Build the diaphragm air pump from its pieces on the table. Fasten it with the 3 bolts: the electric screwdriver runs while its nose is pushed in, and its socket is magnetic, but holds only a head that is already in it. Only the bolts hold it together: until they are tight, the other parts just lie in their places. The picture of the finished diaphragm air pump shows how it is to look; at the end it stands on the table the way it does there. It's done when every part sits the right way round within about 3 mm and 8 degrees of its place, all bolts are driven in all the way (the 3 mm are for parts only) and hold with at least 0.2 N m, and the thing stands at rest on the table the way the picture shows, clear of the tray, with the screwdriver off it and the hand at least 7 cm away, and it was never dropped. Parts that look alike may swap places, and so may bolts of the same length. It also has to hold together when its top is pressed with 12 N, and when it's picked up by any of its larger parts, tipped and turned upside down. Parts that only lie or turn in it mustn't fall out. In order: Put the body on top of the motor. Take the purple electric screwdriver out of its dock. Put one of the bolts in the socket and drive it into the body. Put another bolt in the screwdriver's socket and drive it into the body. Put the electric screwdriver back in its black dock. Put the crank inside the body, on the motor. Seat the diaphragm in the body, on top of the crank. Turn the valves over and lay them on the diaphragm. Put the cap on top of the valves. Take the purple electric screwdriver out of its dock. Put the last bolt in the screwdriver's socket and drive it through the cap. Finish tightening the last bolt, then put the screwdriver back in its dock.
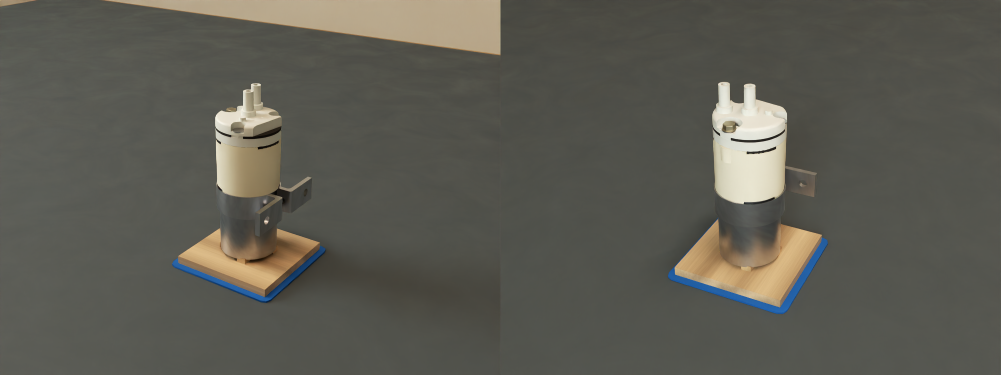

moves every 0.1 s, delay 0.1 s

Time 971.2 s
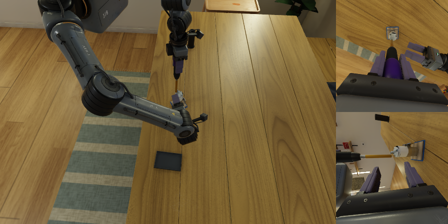C554 R510698406489531594530592473060e454620352 L510666424500600499522499402034e529586494

R500494500
hold
R500499500 L500498500
hold
hold
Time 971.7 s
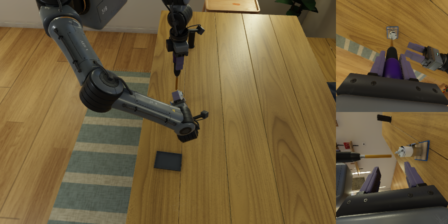C554 R510694406489531594530592473060e454616352 L510662425500600499522499402034e529583494

hold
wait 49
R500495498 Le499495500
R501487495 L500497500
R501478492499501500500 L500495499e498490500
R500470489497502501500 L500494499
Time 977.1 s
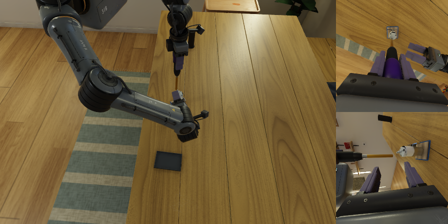C554 R510692405489531595530592473060e453615351 L510662425500600499522499402034e529581494

R498466487491505503500 L500494499e497489501
R498465489483510506500 L500494500e496487501
R497466491478514507500 L500493501
R496468491476516507500 L501492500e497489501
R496470491476518507500 L501493500e496487501
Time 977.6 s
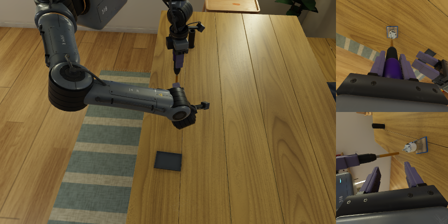C554 R510674400500552585517584449060e437601342 L510659424500600499522499402034e527576494

R497470490476519506500 L500493500
R497469489477520504500 L499494501e497490501
R497469489478521503500 L500494501e496487502
R498472490480519502500 L501494500
R499477491485515501500 L501495500e496491501
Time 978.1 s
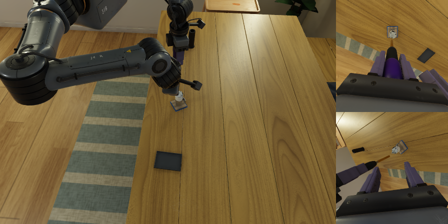C554 R507655394521586546480550416060e421588340 L510655425500600499522499402034e525569495

R500485494491509501500 L500496500
R500494498496504501500
hold
hold
hold
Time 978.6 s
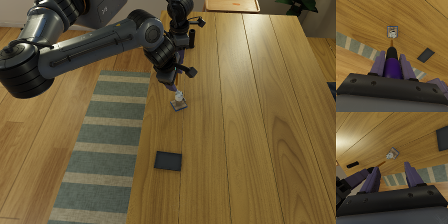C554 R507650391525591533469540414060e421586340 L510654425500600499522499402034e524567495

B496500505
B486500519
B473499537
B463498550
B460498554
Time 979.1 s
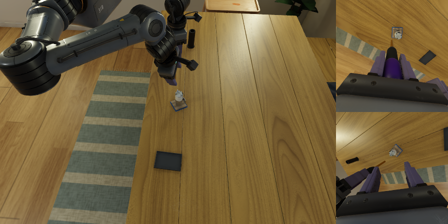C554 R507650401522591535476540411060e424586342 L507654434500600499530499405034e518567503

B465498549
B475499535
B489499516
hold
hold
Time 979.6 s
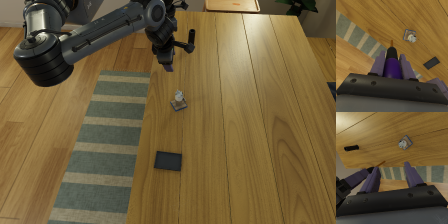C554 R503650417517591537488540409060e430586348 L499654450500600499542499409034e499567522

hold
hold
hold
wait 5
L502499503500501500500
L505499512500504500500e500491511
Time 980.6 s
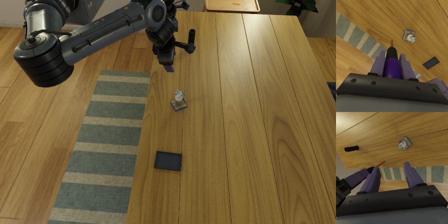C554 R504650416517591537487540409060e430586348 L500654449500600499541499409034e499567521

L510500523500507500500e500485521
L514500535500511500500
L517500544500514500500
L520501546500514500500
L521502545500514500500
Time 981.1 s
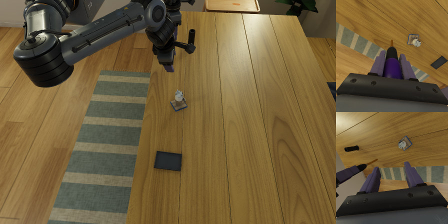C554 R504650416518591537487540409060e430586348 L506655464500600499526499403034e501563535

L520502545501514500500e499494538
L519501545501514500500
L519499544500514500500
L519500545500514500500
L520500546500514500500
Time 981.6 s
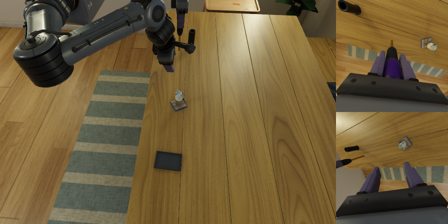C554 R504650416518591537487540409060e430586348 L517656489500600499499499400034e501561557

L520501547500514500500
L519501547501514500500
L517502547501515500500
L517500547500515500500
L518500546500514500500
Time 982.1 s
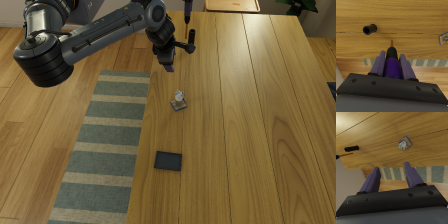C554 R504650416518591537487540409060e430586348 L528657515499600499472499404034e496562577

L520500545500514500500
L520500541500513500500e490500518
L515500533501510499500
L510500522501507499500
L504500510
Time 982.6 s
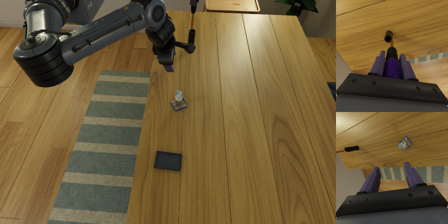C554 R504650416518591537487540409060e430586348 L538657538499600499449499414034e491563590

hold
hold
hold
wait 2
L500501500
L500505500
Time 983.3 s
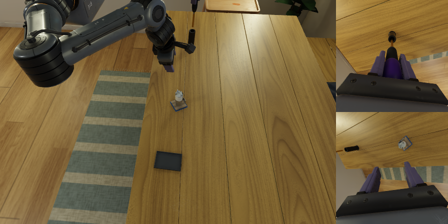C554 R504650416517591537487540409060e430586348 L539658541499600500447500415034e490563591

L501510500e504510502
L501515499
L501519499499500500500
L501523499e507518502
L500527499e508525503
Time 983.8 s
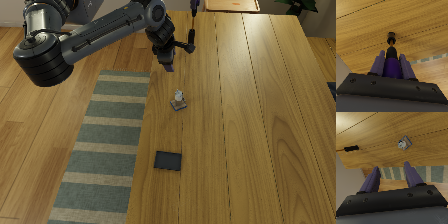C554 R504650416517591537487540409060e430586348 L539666540499600499447499415034e492568591

L500531500
L500534501
L500532500
L500528499e506523499
L501521499
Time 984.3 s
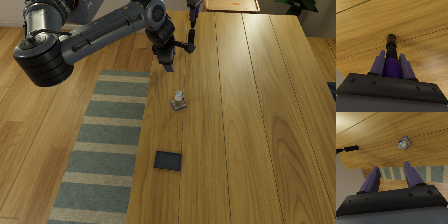C554 R504650416517591537487540409060e430586348 L539684540499600499447499415034e497580591

L500515500
L501509500
L500509500
L499510500
hold
hold
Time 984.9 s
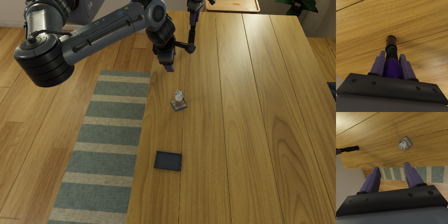C554 R504650416518591537487540409060e430586348 L539688540498600499447498415034e498585591

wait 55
L499508500
L499506500
L500503500
L500500500
L500498500
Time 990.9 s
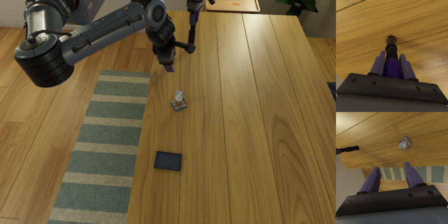C554 R504650416518591537487540409060e430586348 L539688540499600499447499415034e498585591

L500495500
L500494500
hold
hold
hold
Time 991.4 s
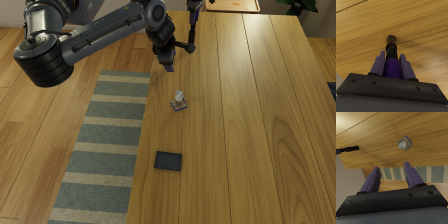C554 R504650416518591537487540409060e430586348 L539687540499600499447499415034e497584591

hold
Le500514505
hold
hold
hold
hold
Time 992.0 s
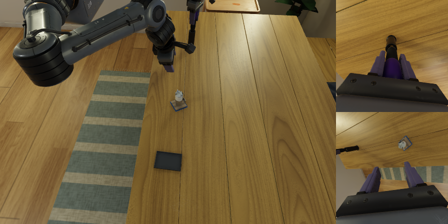C554 R504650416517591537487540409060e430585348 L539687540499600499447499415034e497588593

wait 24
L500500501
L500502501
L500503501
L501504501
L501505500
L500505500
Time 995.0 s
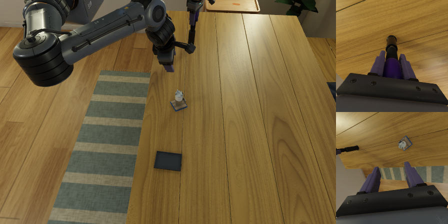C554 R504650416517591537487540409060e430585348 L539689540499600499447499415034e497589593

L500504499
L500502499
L501501499
L501500499
hold
hold
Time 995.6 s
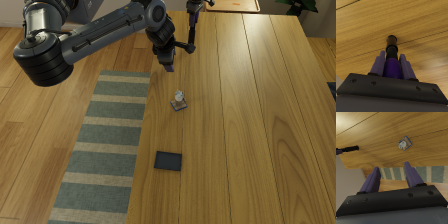C554 R504650416517591537487540409060e430585348 L539691540499600499447499415034e498590592

hold
L501501499500500499517
hold
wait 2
L500500500
hold
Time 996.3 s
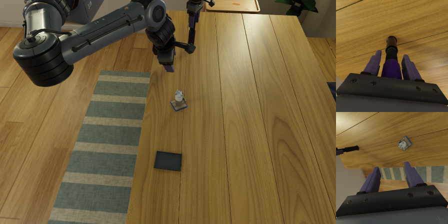C554 R504650416517591537487540409060e430585348 L539691540499600500447499415051e498590592

L500499500
L500493500
L500485500
L500475501
L499468502
L499463502
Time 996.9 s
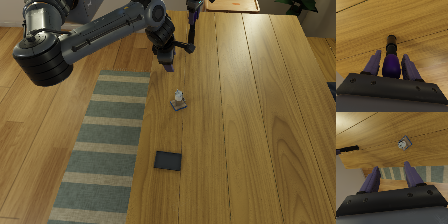C554 R504650416518591537487540409060e430585348 L539684540500600499447499415051e497587594

L499462501e493477502
L499462500500500501500e493471498
L500463500e492471497
L501469500e493474496
L501476500
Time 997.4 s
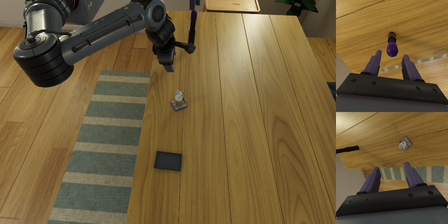C554 R504650416518591537487540409060e430586348 L539663541499600499447499415051e493574595

L501486500
hold
hold
hold
hold
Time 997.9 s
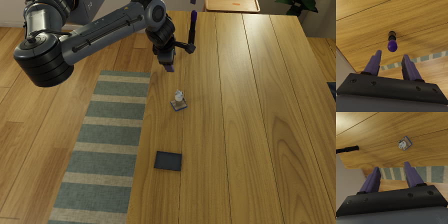C554 R504650416518591537487540409060e430586348 L539657541499600499447499415051e491569594

hold
hold
hold
hold
hold
